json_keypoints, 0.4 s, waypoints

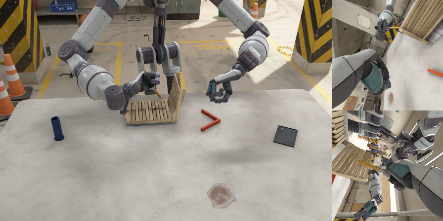R 531 -244 272, 35 93 -7, -88 35 32, 0, tips 86 117 98, 31 59 101, 7 49 87. L 691 -54 196, 47 -38 -80, 27 92 -28, 0, tips 24 -51 133, 28 -66 135, 9 -55 84. Base. Camera 1711 -815 966, -75 37 -54, 44 90 0
{"right": {"points": [488.9, -356.7, 280.6, 539.3, -248.0, 268.6, 521.7, -241.0, 275.1], "thumb": [85.7, 116.8, 97.5], "index": [31.3, 58.6, 100.7], "middle": [6.8, 48.9, 86.8]}, "left": {"points": [634.3, -8.5, 291.4, 693.6, -45.0, 193.2, 688.3, -63.4, 198.8], "thumb": [24.3, -50.5, 132.9], "index": [27.9, -66.0, 134.9], "middle": [8.6, -54.9, 83.7]}, "base": [0.0, 0.0, 0.000]}

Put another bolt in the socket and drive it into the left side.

{"right": {"points": [568.1, -369.0, 294.1, 628.9, -267.5, 271.4, 614.2, -258.4, 281.6], "thumb": [83.3, 117.6, 98.3], "index": [31.5, 58.1, 96.8], "middle": [7.4, 51.1, 80.9]}, "left": {"points": [609.2, -59.8, 272.0, 671.0, -110.6, 182.0, 660.6, -127.1, 186.4], "thumb": [25.4, -55.1, 130.4], "index": [28.2, -64.0, 133.8], "middle": [8.6, -55.0, 83.3]}, "base": [0.1, -0.6, 0.001]}
